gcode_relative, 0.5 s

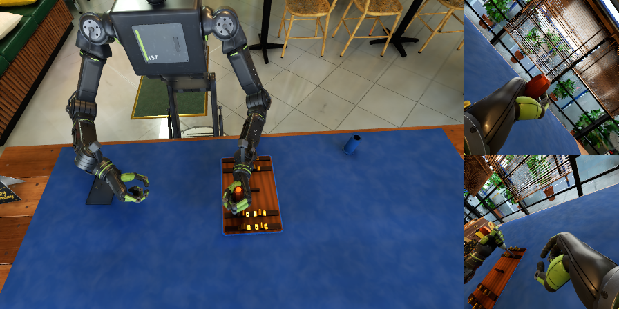R 537 -51 125, -8 90 -42, 100 9 -1, 2, tips 18 35 106, 19 59 108, 6 44 74, -10 40 66, -21 39 60. L 639 187 178, 64 -77 4, -76 -64 -11, 0, tips 35 -64 102, 20 -38 68, 5 -36 68, -9 -32 64, -22 -30 62. Base. Camera 860 225 824, -53 0 -85, 4 100 -2

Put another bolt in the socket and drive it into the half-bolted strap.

T1 G91 G1 X-23.9 Y-50.3 Z-14.2 A-9.7 B0.5 C4.1 S26.6
T1 M100 (thumb) -1.8 -17.6 1.8
T1 M100 (index) -2.3 15.9 1.2
T2 G91 G1 X1.5 Y2.6 Z3.9 A0.0 B-0.2 C3.0 S0.0
T2 M100 (index) -0.6 0.9 -0.9
T2 M100 (ring) 0.5 -0.9 0.0
